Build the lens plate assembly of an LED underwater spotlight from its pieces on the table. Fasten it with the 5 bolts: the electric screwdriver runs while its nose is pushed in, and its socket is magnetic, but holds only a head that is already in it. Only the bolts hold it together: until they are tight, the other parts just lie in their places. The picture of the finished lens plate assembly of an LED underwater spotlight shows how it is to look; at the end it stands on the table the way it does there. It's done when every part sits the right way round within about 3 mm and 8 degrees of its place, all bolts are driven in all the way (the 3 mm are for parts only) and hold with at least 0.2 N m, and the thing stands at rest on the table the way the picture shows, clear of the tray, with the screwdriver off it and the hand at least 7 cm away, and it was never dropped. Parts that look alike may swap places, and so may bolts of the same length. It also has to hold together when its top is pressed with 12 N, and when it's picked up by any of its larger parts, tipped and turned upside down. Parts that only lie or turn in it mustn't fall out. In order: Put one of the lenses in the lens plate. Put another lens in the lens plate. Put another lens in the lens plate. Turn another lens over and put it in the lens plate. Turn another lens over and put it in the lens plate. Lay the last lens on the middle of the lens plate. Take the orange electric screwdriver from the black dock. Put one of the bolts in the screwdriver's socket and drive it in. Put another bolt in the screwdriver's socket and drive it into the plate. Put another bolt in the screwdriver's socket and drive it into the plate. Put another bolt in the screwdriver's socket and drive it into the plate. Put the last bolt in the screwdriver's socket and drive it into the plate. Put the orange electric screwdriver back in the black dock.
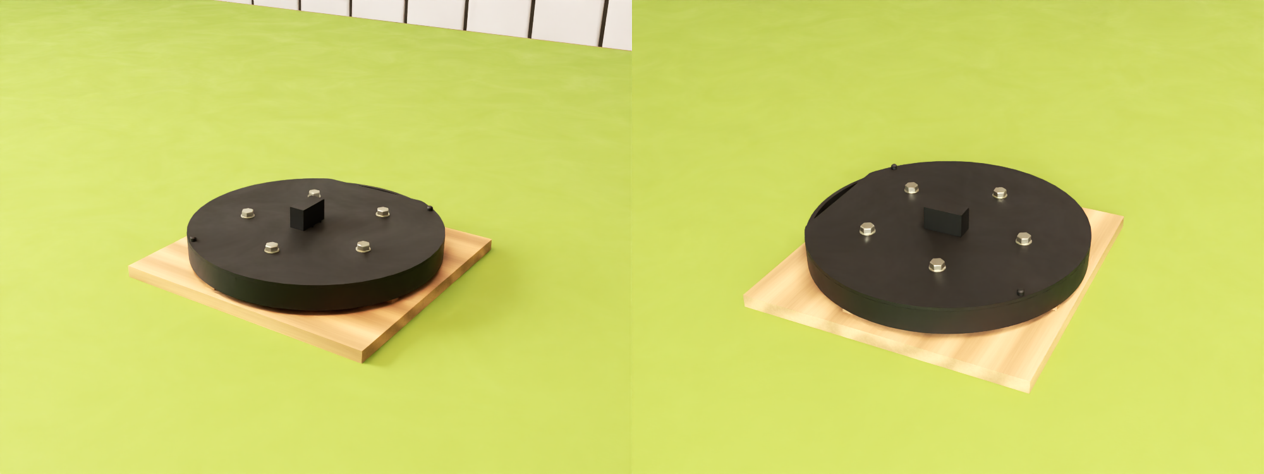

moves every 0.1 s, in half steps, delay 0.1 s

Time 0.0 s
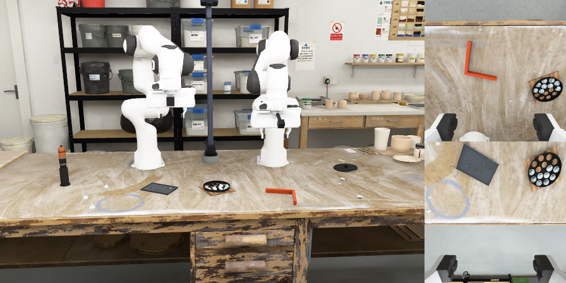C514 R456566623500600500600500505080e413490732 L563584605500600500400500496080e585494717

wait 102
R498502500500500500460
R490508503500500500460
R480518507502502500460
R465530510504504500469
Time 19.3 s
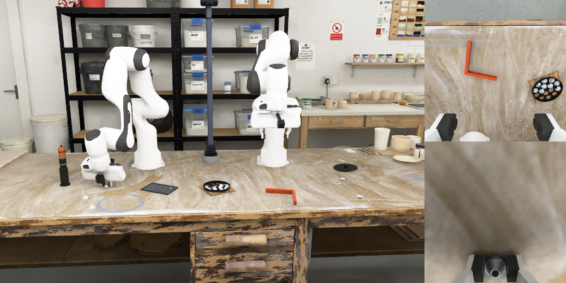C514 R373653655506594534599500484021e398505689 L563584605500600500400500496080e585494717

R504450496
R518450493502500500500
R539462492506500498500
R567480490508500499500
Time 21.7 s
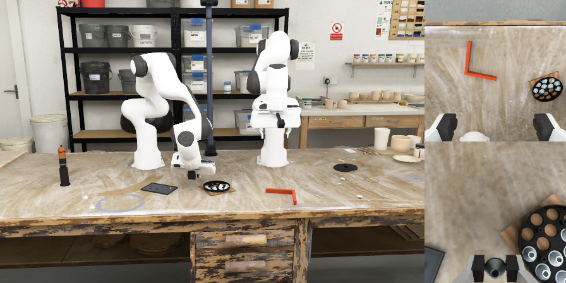C514 R482639645511577563599500483021e431512683 L563584605500600500400500496080e585494717

R586498504508500499500
R558502502
R534508502502500498500
R518520501
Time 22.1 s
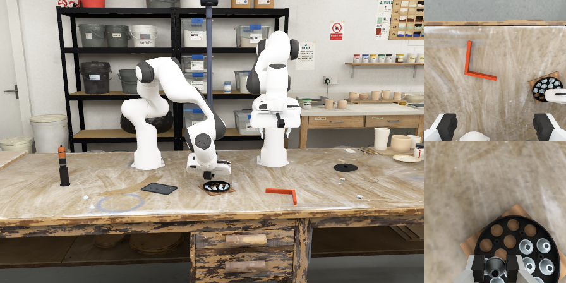C514 R498639646511574567599500484021e437518680 L563584605500600500400500496080e585494717

R512530503
R506532502
R500526502
R498516502
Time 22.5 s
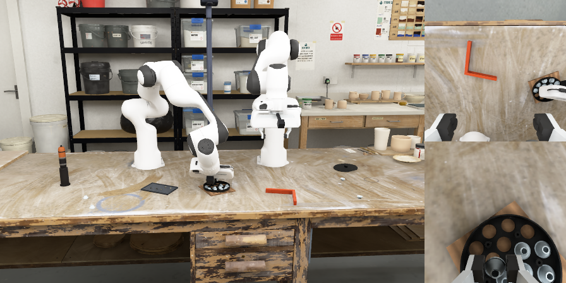C514 R500645647511573567599500484021e439522677 L563584605500600500400500496080e585494717

hold
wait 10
R500502500
R498504502
R498506502
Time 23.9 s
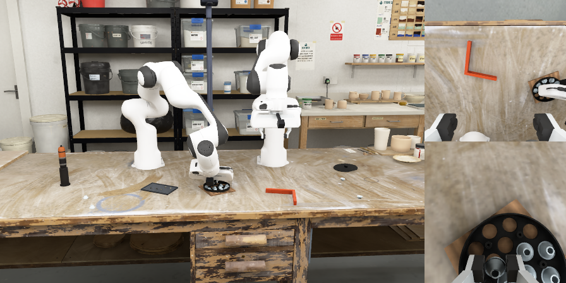C514 R500646647511573567599500484021e439523676 L563584605500600500400500496080e585494717

R498508502
R498510500
R498510500
R500508500
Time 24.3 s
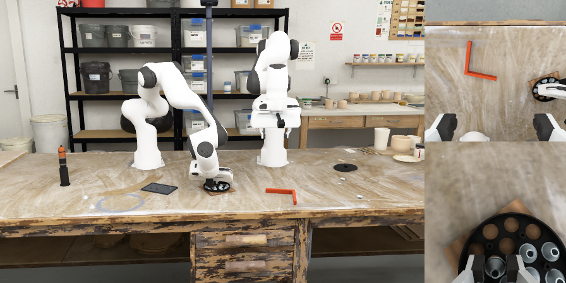C514 R500648647511573567599500484021e439523676 L563584605500600500400500496080e585494717

R500506500
R500504500
R498504500
R498504500
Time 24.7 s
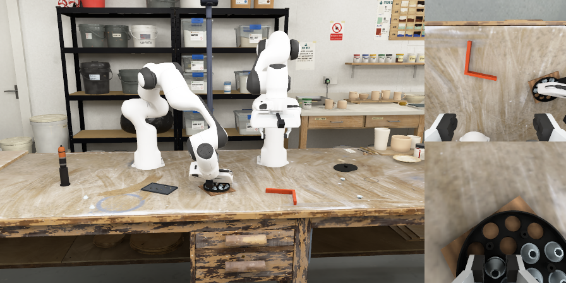C514 R500649647511573567599500484021e439524675 L563584605500600500400500496080e585494717

R500504498
hold
R500502498
hold
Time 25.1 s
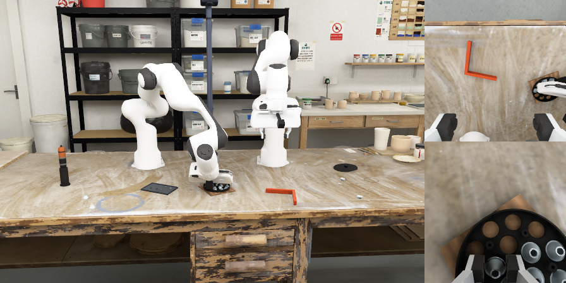C514 R499650647511573567599500484021e440525675 L563584605500600500400500496080e585494717

R498502498
hold
hold
R500500498
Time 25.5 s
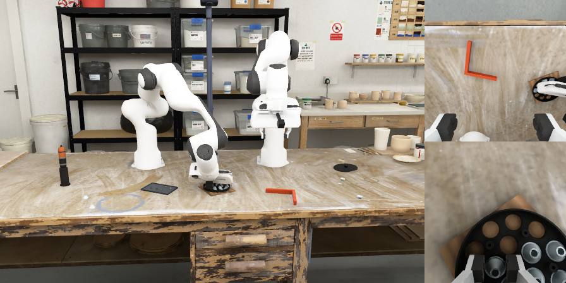C514 R499650647511573567599500484022e440525675 L563584605500600500400500496080e585494717

hold
hold
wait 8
R502500502
hold
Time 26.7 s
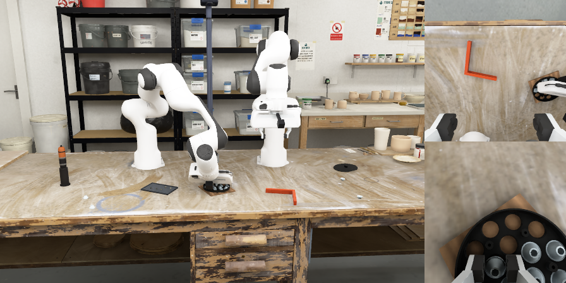C514 R499650646511573567599500484021e440525675 L563584605500600500400500496080e585494717

R500500500
R498502500
hold
R500502500
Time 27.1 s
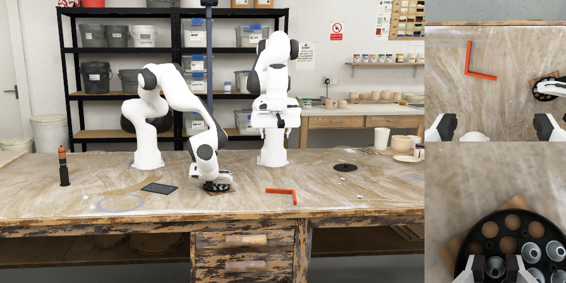C514 R499650647511573567599500484021e440525675 L563584605500600500400500496080e585494717

hold
R500500498
hold
R498500498
hold
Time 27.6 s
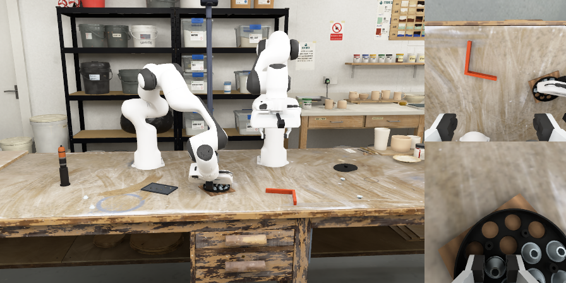C514 R499650646511573567599500484021e440525675 L563584605500600500400500496080e585494717

hold
hold
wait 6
R500500500500500500515
R500500500500500500504
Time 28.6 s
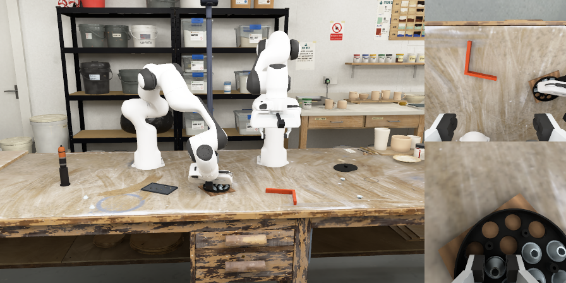C514 R499650646511573567599500484021e440525675 L563584605500600500400500496080e585494717

hold
R500500500500500500496
hold
hold
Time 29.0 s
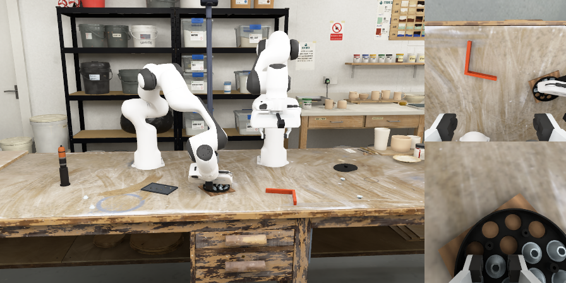C514 R499650646511573567599500484025e440525675 L563584605500600500400500496080e585494717

hold
R500500500500500500496
hold
hold
R500500500500500500495
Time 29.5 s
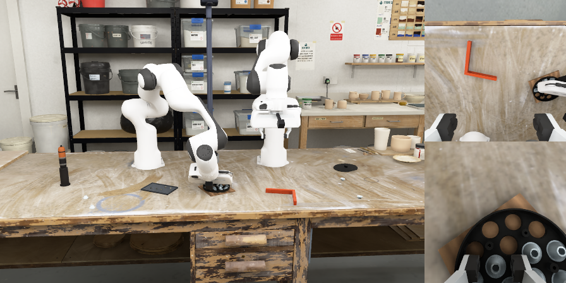C514 R499650646511573567599500484030e440525675 L563584605500600500400500496080e585494717

hold
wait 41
R500498500
R502490500
R502476500
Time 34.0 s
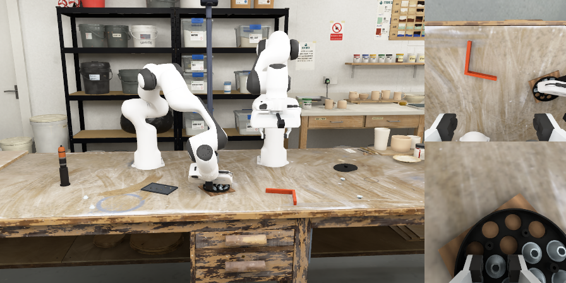C514 R499650646511573567599500484025e440525675 L563584605500600500400500496080e585494717

R500458498
R494448498500500500509
R482450495498498500500
R465462490498496500500
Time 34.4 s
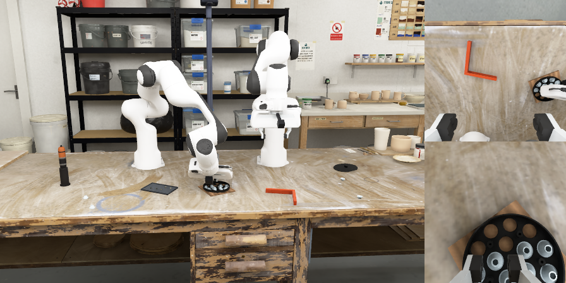C514 R499643646511573567599500484026e438521678 L563584605500600500400500496080e585494717

R441480478494492502500
R422494469492488501500
R408502464490484501500
R400504461490482501500
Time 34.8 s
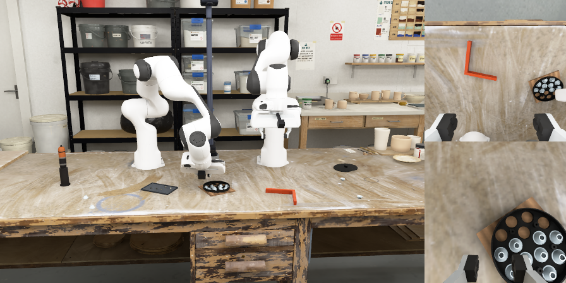C514 R488638642507576564599500489034e434515681 L563584605500600500400500496080e585494717

R396502459488482501500
R396502459488480501500
R401498458488480499500
R400498459490480499500
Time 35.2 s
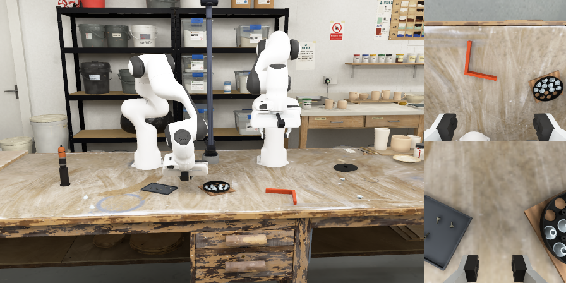C514 R467638634499581558600499502034e428513681 L563584605500600500400500496080e585494717

R398498459490480501500
R398500459490478501500
R401502457490478499500
R401502456490476499500
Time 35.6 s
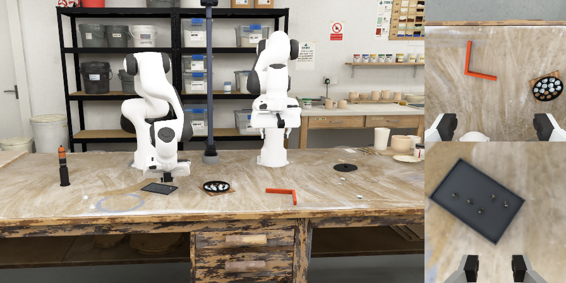C514 R446638625491585551598499518034e423511682 L563584605500600500400500496080e585494717

R401502456490476499500
R403504458490476497500
R401504458492476497500
R402504460492474497500
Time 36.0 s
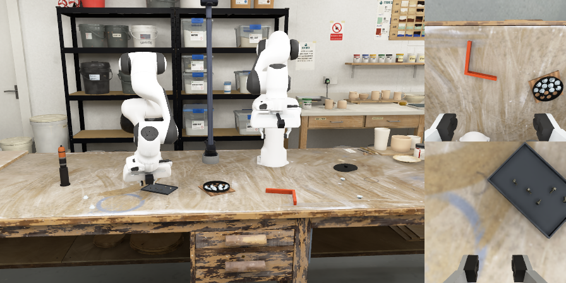C514 R425638616485589544594499534034e417511681 L563584605500600500400500496080e585494717

R402504462492472497500
R400506461492472497500
R400508459492472497500
R401508458492472497500
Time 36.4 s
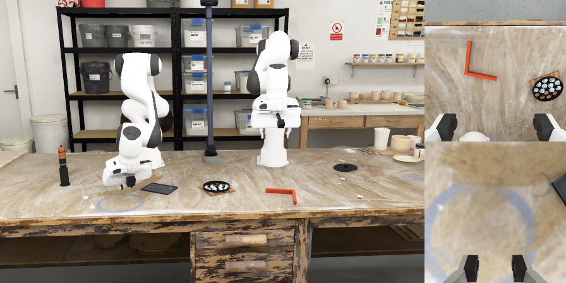C514 R404639608479591536585499553034e412512679 L563584605500600500400500496080e585494717

R402506460494472496500
R408504462494472496500
R418500467494474498500
R432504474496478498500
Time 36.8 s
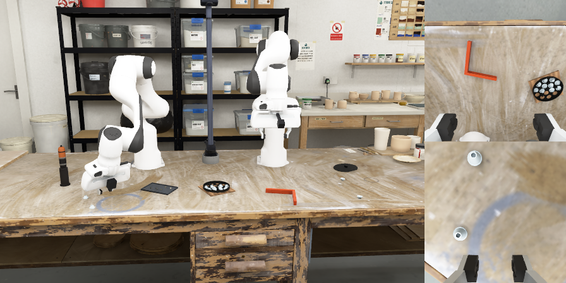C514 R384640600475593527572499569034e405515676 L563584605500600500400500496080e585494717

R453510481496486498500
R473518488498492500500
R488530493
R492538497
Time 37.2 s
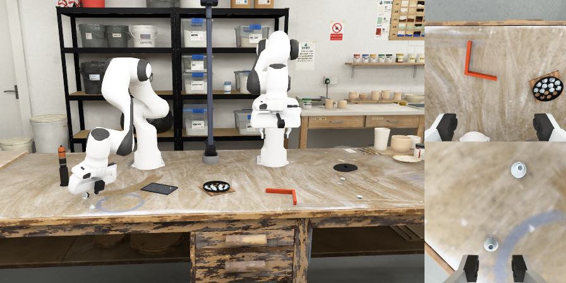C514 R373642596474594522564500577034e401518674 L563584605500600500400500496080e585494717

R496534498498500500500
R498520496
hold
R500502500
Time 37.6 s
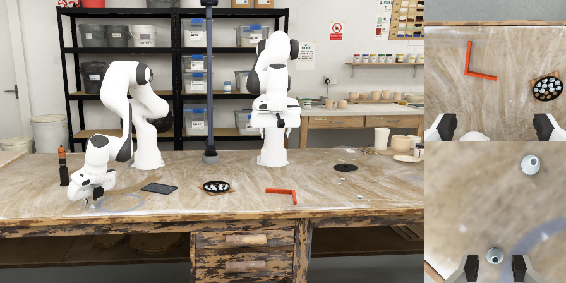C514 R372648595473594522563500578034e400521671 L563584605500600500400500496080e585494717

R500500500
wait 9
R500504500
R500508500
R500510500
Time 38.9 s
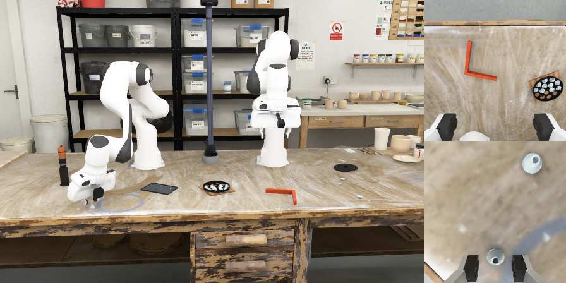C514 R372649595473594521563500578034e400522671 L563584605500600500400500496080e585494717

R500510500
R500512500
R498512500
R498508500
